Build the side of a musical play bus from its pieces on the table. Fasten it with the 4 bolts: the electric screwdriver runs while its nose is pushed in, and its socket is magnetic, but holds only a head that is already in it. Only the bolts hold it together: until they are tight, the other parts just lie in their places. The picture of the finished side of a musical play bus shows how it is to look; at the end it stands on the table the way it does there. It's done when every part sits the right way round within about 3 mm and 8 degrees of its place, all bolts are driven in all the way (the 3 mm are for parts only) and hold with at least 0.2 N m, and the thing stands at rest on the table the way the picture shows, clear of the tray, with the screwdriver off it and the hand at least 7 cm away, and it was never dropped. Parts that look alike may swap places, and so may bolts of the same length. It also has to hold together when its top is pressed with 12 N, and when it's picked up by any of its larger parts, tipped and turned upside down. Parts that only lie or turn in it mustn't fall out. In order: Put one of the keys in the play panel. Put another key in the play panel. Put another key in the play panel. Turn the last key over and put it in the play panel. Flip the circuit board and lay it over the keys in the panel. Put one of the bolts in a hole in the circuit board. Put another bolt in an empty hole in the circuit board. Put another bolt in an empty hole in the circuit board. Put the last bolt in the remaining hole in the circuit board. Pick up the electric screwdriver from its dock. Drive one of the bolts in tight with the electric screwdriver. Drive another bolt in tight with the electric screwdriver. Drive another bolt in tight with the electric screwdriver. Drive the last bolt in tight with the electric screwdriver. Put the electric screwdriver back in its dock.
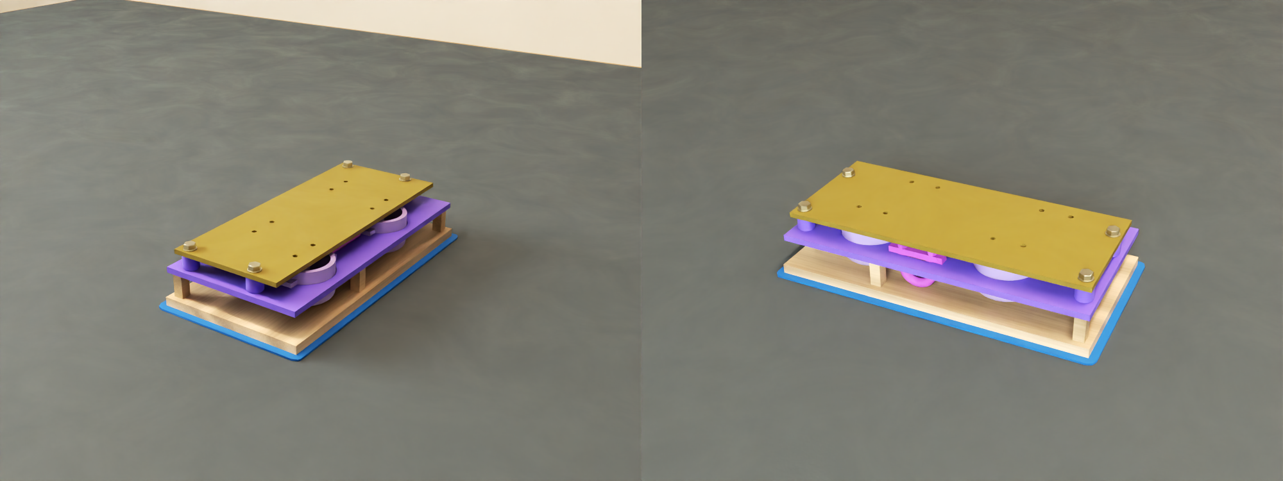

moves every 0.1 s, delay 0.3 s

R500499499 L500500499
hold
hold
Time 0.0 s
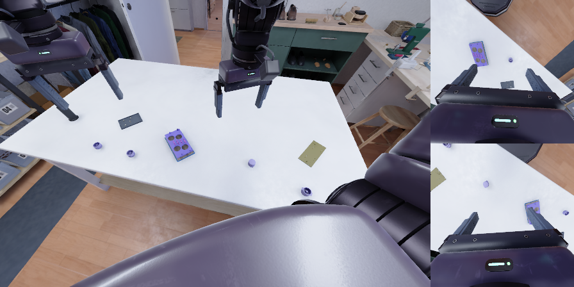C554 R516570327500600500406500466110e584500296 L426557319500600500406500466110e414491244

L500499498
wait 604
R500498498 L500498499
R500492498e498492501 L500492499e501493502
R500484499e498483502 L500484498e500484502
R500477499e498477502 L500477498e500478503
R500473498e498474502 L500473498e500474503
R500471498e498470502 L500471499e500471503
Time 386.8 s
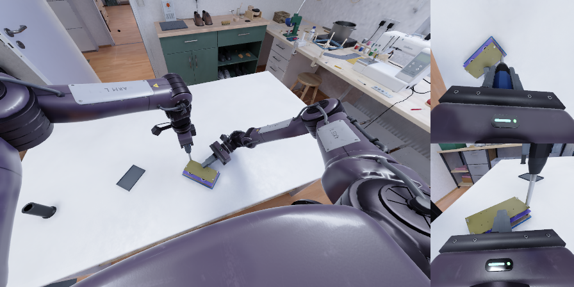C554 R484656327421529446443499582000e576572321 L469631337499600500466500594028e424536284

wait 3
L500500499
L500503499
L499505499
L499505499
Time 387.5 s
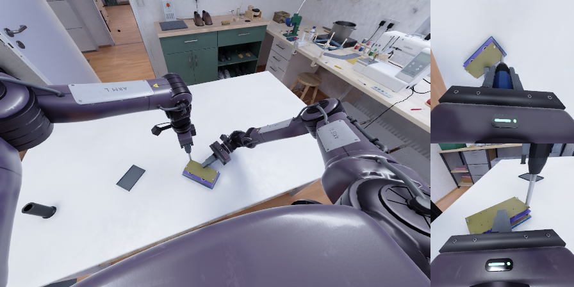C554 R484656327421529446443499582000e576572321 L469631337499600500466500594028e424536284

L500506499500500499500
L500506499
R500503499 L500506499
hold
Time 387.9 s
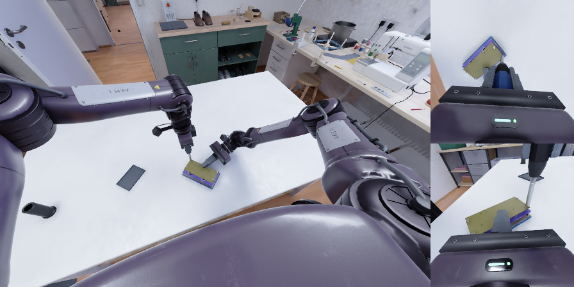C554 R484656327421530446443499582000e576572321 L469633337499600500466500594028e424537285

R500504499 L500506499
L499507498
R501504499
L500508499
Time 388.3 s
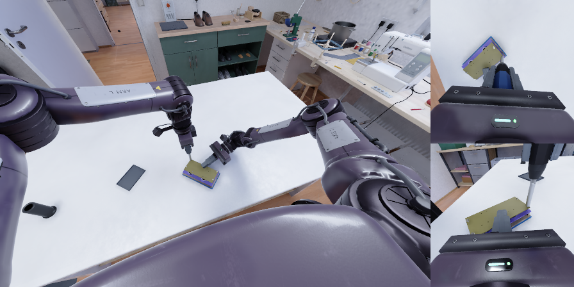C554 R484656327421530446443499582000e576572321 L469634337499600500466500594028e424537285

hold
hold
hold
hold
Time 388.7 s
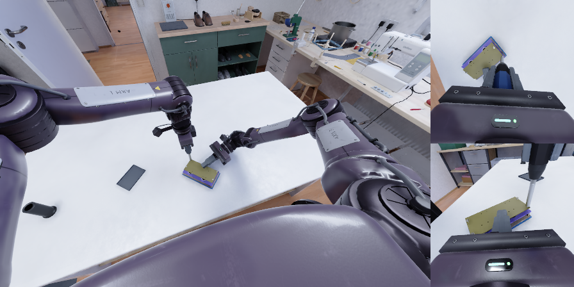C554 R484656328421530446443499582000e576573321 L469634337499600500466500594028e424537285

hold
hold
hold
hold
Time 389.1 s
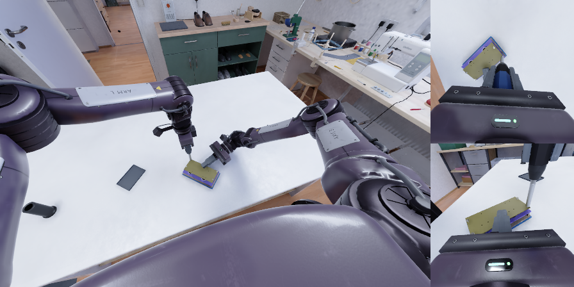C554 R484656328421530446443499582000e576573321 L469634338499600499466500594028e425537286

hold
L499508498
hold
hold
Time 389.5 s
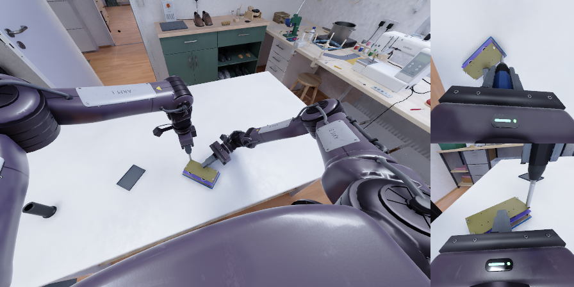C554 R484656328421530446443499582000e576573321 L469634337499600499466500594028e425537286

hold
hold
hold
hold
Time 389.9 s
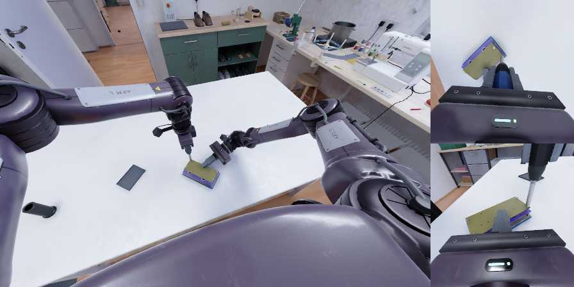C554 R484656328421530446443499582000e576572321 L469634337499600500466500594028e424537285

L500508499
R501503499
hold
R500504499
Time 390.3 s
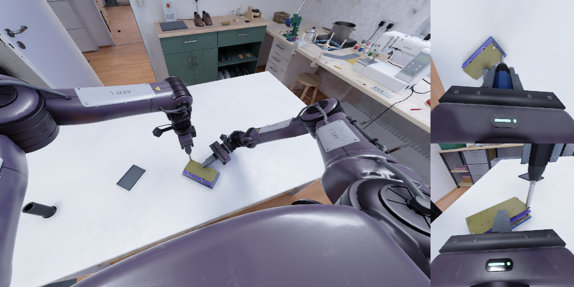C554 R484656328421530446443499582000e576572321 L469634337499600500466500594028e424538285

hold
hold
hold
hold
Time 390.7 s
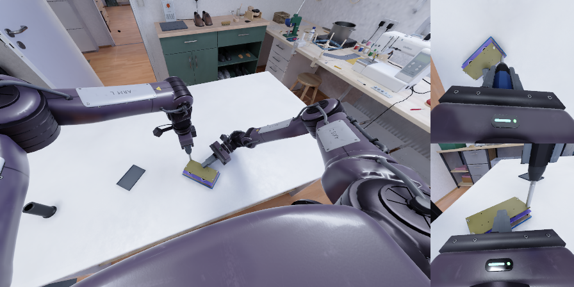C554 R484656328421530446443499582000e576572321 L469634337499600499466500594028e424538286

hold
L500508498
hold
hold
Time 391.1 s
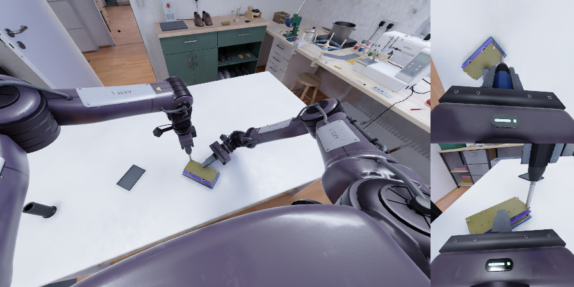C554 R484656328421530446443499582000e576572321 L469634337499600499466500594028e424538285

hold
hold
hold
L500508499
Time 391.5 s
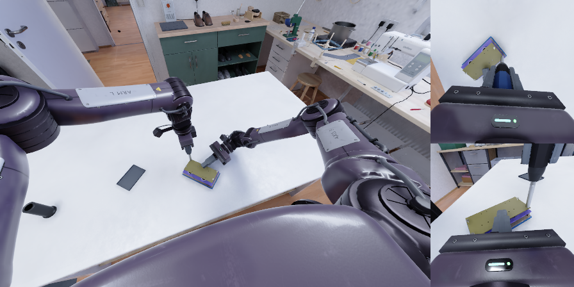C554 R484656328421530446443499582000e576572321 L469635337499600500466500594027e424538285

hold
hold
hold
hold
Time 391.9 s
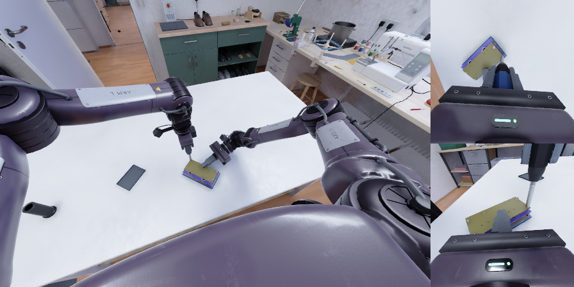C554 R484656328421530446443499582000e576572321 L469635337499600500466500594028e424538286

hold
hold
hold
hold
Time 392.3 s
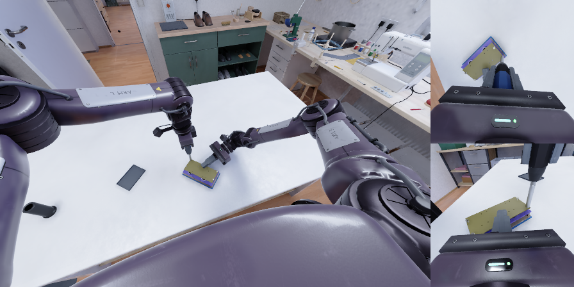C554 R484656328421530446443499582000e576572322 L469635338499600500466500594028e424538286

hold
Le483568500
Re498500501
Le488538498
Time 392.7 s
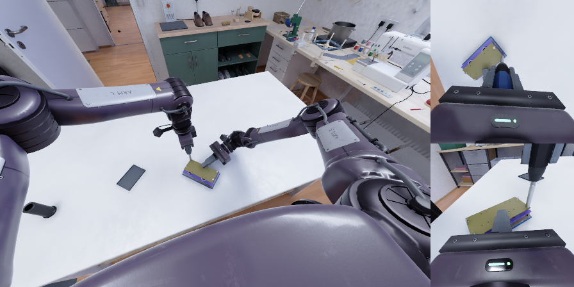C554 R484656328421530446443499582000e576572322 L469635338499600500466500594028e424538286

hold
hold
hold
L500503498
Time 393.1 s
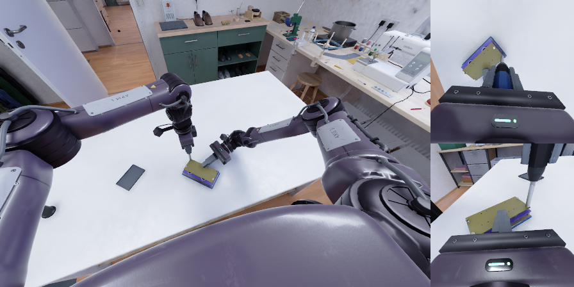C554 R484655328421530446443499582000e576572321 L469634337499600499466500594028e421552286

L500496497e498491499
L499489494e496483498
L498484489500500499500e491481496
L495483483500500498500e487481493
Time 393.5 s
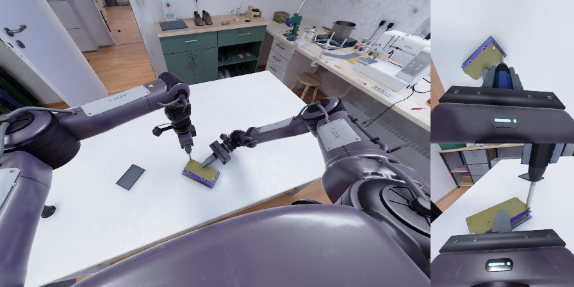C554 R484655327421530446443499582000e576571322 L469633337499600500466500594028e420552285

R501503498 L493494478e482486490
L493502481500499498500e486492492
R501504499 L496503491
L499503498e501497501
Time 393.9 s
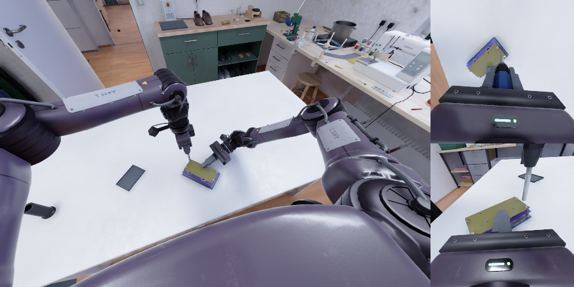C554 R484654327421529446443499582000e577571321 L468627331501600501466500594028e413543281

hold
hold
hold
hold
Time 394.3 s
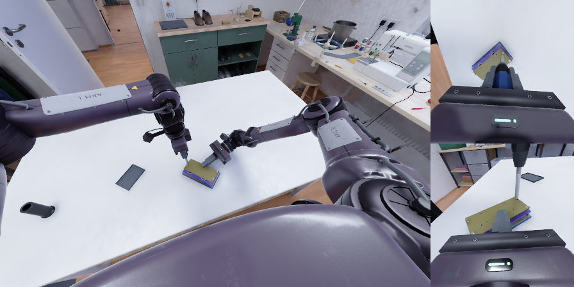C554 R484655327421530446443499582000e576571321 L467629328503600500465500594028e412542280

hold
hold
hold
hold
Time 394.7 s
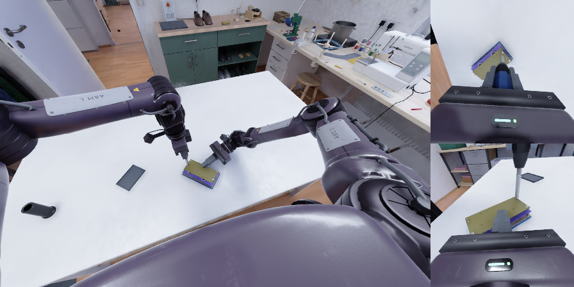C554 R484655327421530446443499582000e576572321 L467630328503600501465500594028e412542280

hold
hold
hold
hold
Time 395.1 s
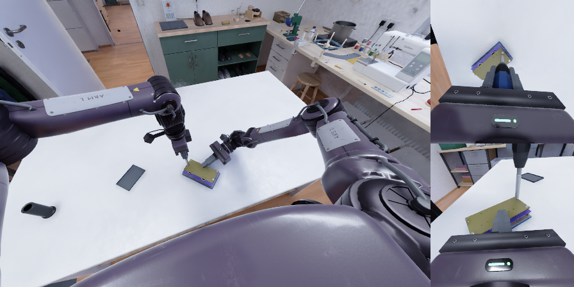C554 R484655327421530446443499582000e576572321 L467630328503600501465500594028e412542280

hold
hold
hold
L498499498
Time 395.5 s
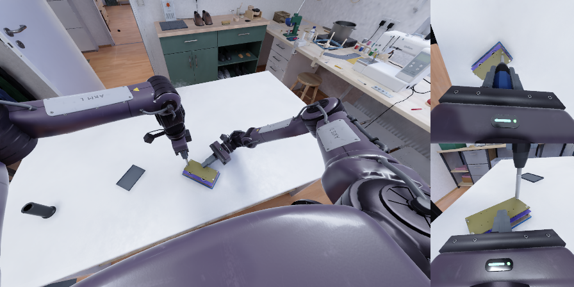C554 R484655327421530446443499582000e576572321 L467630328503600501465500594028e412542280

L496499497e500496499
L494500497
L492500497e498493497
L494501498
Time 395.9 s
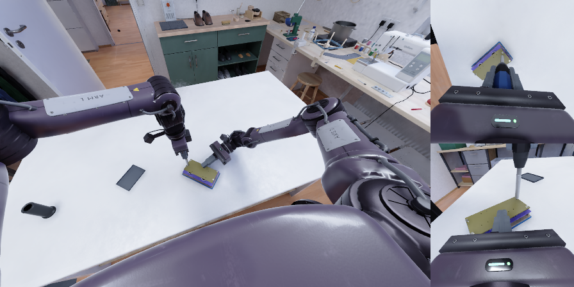C554 R484655327421530446443499582000e576572321 L467630328503600501465500594028e412542280

L497501498e502494500
hold
hold
hold
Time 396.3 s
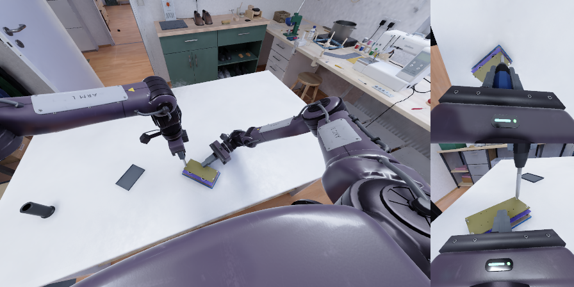C554 R484654327421529446443499582000e576571321 L464629327503600501465500594028e410538279

hold
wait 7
L499500499
L499502499
L499504499
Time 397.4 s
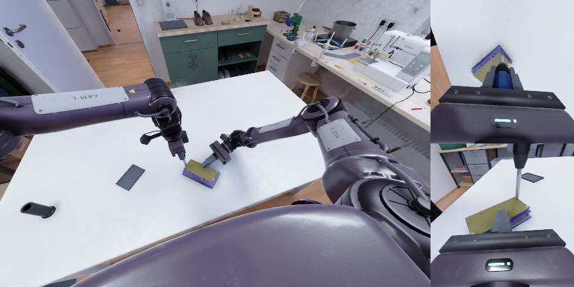C554 R484655327421530446443499582000e576571321 L464630327503600501465500594028e411538279

L500505499
L500507499
L499506499
L499505499
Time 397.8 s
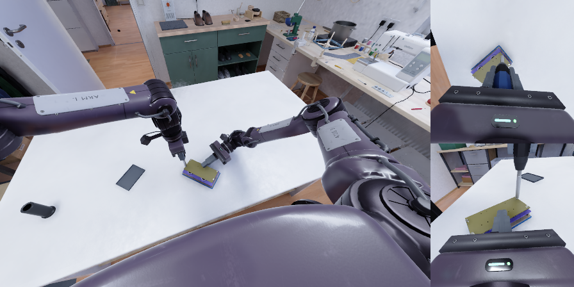C554 R484655327421530446443499582000e576571321 L464631327503600501465500594028e411538279

L499505499
L499506499
L499506499
L499506499
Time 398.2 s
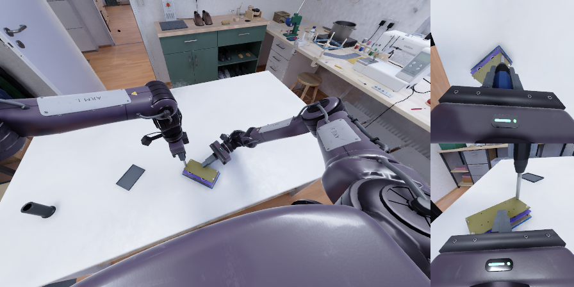C554 R484655327421530446443499582000e576571321 L464633328503600500465501594028e411539280

L499507499
hold
L499508499
hold
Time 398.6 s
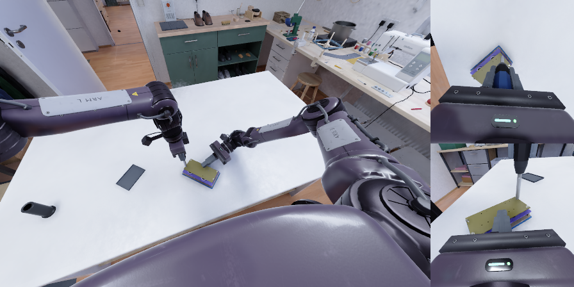C554 R484655328421530446443499582000e576571322 L464633328503600500465501594028e411539280

hold
hold
hold
hold
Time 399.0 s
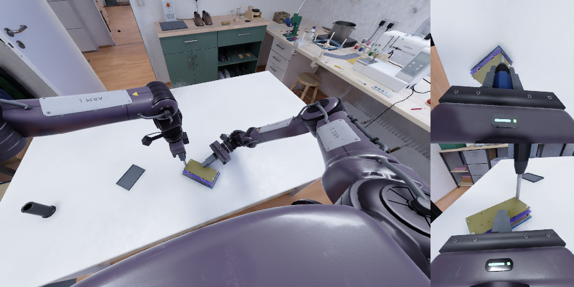C554 R484655328421530446443499582000e576572322 L464633328502600500465501594028e411539280

hold
hold
hold
hold
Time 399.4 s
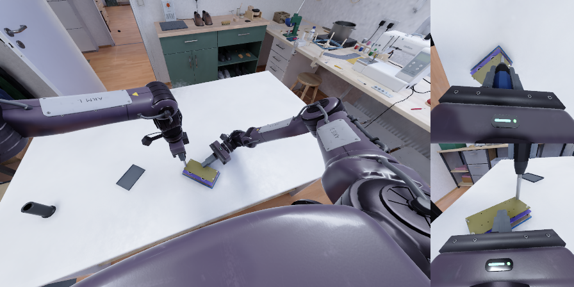C554 R484655328421530446443499582000e576572322 L464633328502600500465501594028e411540280

hold
hold
L499508499
hold
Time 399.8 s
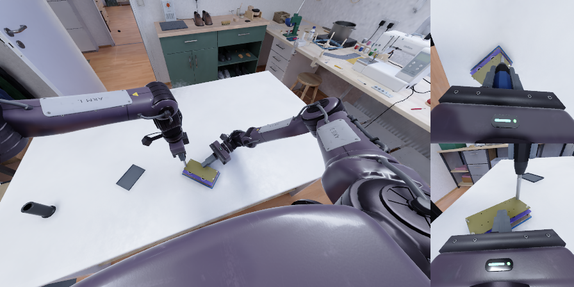C554 R484655328421530446443499582000e576572322 L464633328502600500465501594028e411540280

hold
hold
hold
hold
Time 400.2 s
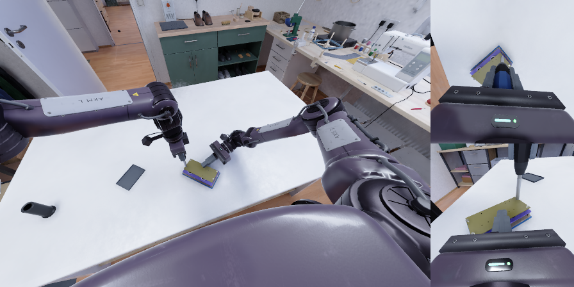C554 R484655328421530446443499582000e576572322 L464633328502600500465501594028e411540281

hold
hold
L499508499
hold
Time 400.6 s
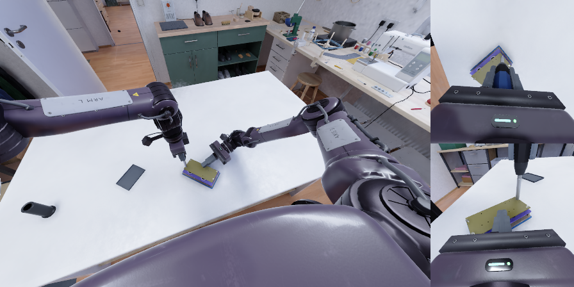C554 R484655328421530446443499582000e576572322 L464633328502600500465501594028e411540281

hold
hold
hold
hold
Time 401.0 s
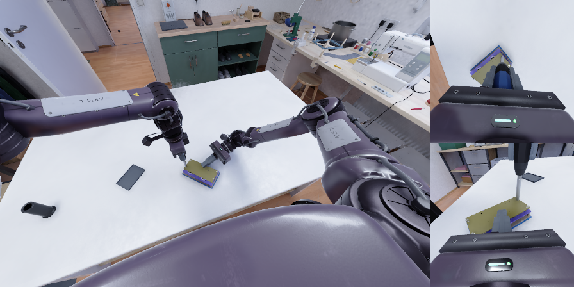C554 R484655328421530446443499582000e576572322 L464634328502600500464501593028e411540281

hold
hold
hold
hold
hold
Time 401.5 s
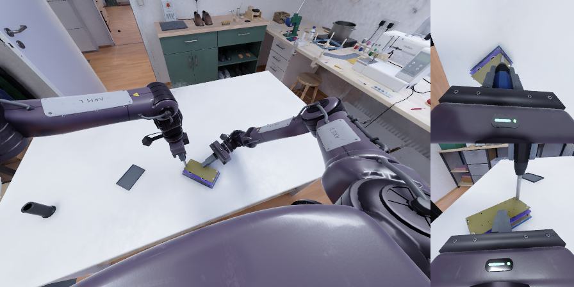C554 R484655328421530446443499582000e576572322 L464634328502600500465501594028e411540281

hold
hold
hold
hold
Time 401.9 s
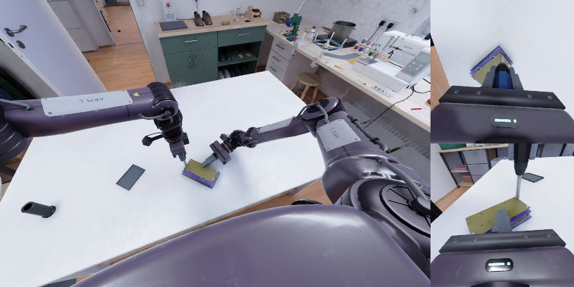C554 R484655328421530446443499582000e576572322 L464634328502600500465501594028e411540281

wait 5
Le489562499
Re499502500
R500505500 L498507499e493529497
R500504499
hold
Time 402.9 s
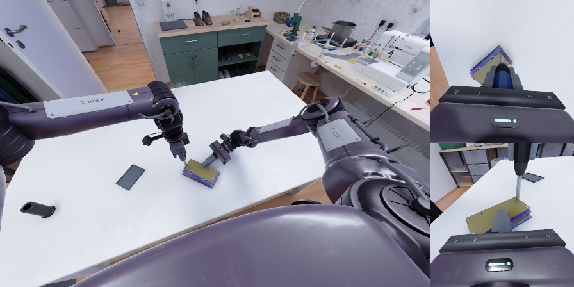C554 R484653328421530446443499582000e576571322 L464632328501600500465500594028e410547281

hold
L500505499
L501499499e500493500
L503491498e502484501
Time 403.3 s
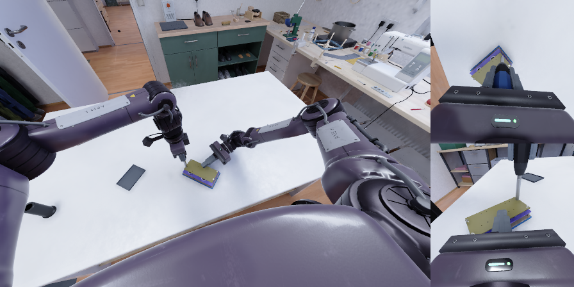C554 R484655328421530446443499582000e576572322 L464634328502600500465500594028e409555280

Re499502501 L509485496e504480502
L517484492e508478503
L527489486e517477505
L537493483e526473508
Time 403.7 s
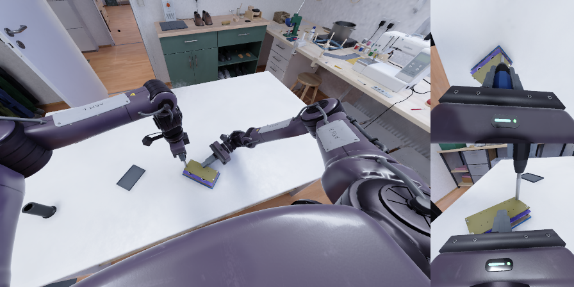C554 R484657327421530446443499582000e576573321 L465634327502600500465500594028e410553280

R501503499 L540498481500501501500e532474509
R501503499 L540499483e535478508
L540501483500500500500e534487507
R500504498 L536500484e532490505
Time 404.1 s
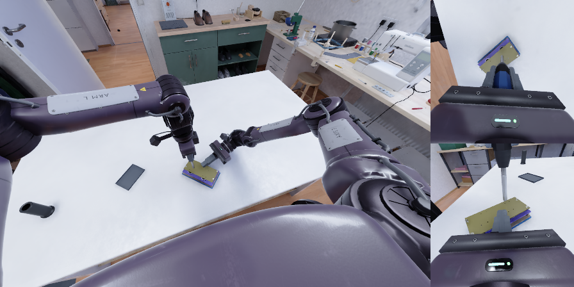C554 R484654327421530446443499582000e577571321 L477627322502600500465500594028e416539282

L527502487500500500500
L516504490
L507503495
L502502498
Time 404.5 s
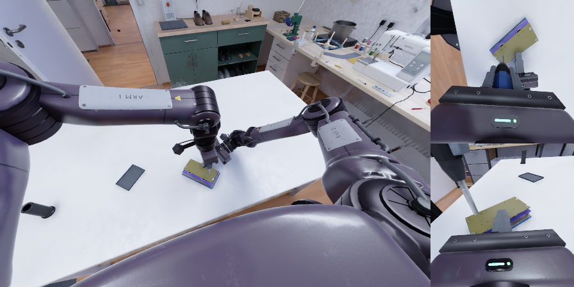C554 R484655327421530446443499582000e576571321 L494628316501600501466500594028e431532285

hold
hold
hold
hold
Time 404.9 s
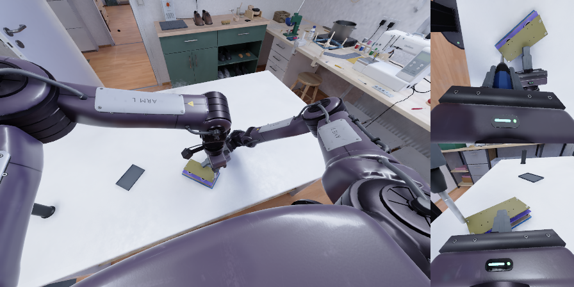C554 R484655327421530446443499582000e576571321 L499629313501600500466500594028e434533286

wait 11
L499499498
L498499498
L497499497
L495500495
L494501495
L495501497
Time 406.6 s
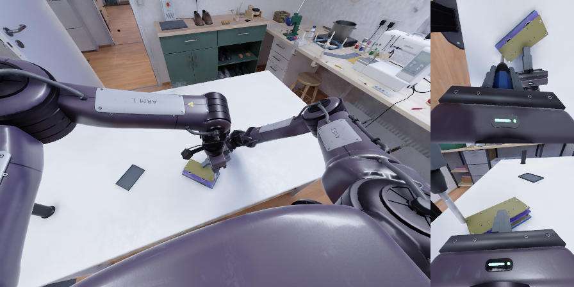C554 R484655327421530446443499582000e576571321 L499629313501600500466500594028e434533286

hold
hold
hold
hold
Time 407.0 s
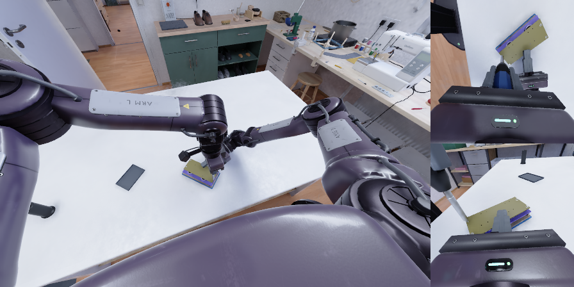C554 R484655327421530446443499582000e576571321 L497630312501600500466500594028e432533286

L499499499
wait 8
L500500499
L500502499
L499505499
L499506499
L499506498
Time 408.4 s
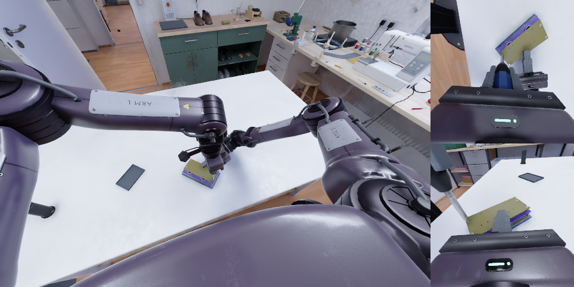C554 R484655327421530446443499582000e576571321 L497631312501600500466500594028e432534286

L500506498
R501504499 L500505498
L499506498
hold
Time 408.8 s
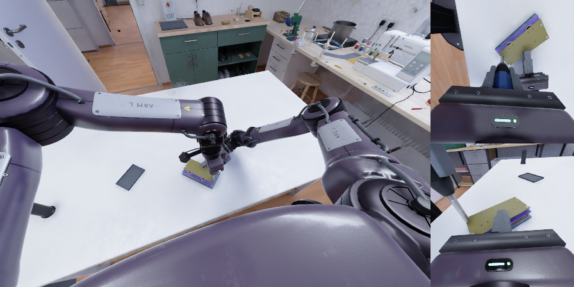C554 R484655327421530446443499582000e576571321 L497632312501600501466500594028e432535287

L499507498
hold
hold
hold
